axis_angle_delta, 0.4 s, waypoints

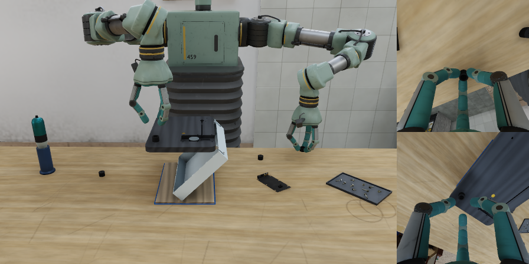R 609 -107 234, 1 0 -100, -17 99 0, 34, tips 0 -25 147, 21 12 147, -22 12 147. L 367 348 43, 1 -1 -100, 0 -100 1, 14, tips 0 17 144, 12 -7 144, -12 -7 144. Base. Camera 1417 38 515, -93 -4 -37, -4 100 -1

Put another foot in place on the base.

right position: -6.0 -11.1 -8.5; rotation: 0.02 0.03 -1.00 20.8; gripper: 3.3; thumb: 0.0 0.0 -0.1; index: 0.0 0.0 0.0; middle: 0.1 0.0 -0.1
left position: 2.0 -9.9 10.8; rotation: -0.03 0.06 -1.00 6.9; gripper: 0.0; thumb: 0.0 -0.5 -0.2; index: -0.7 0.4 -0.3; middle: 0.7 0.4 -0.3
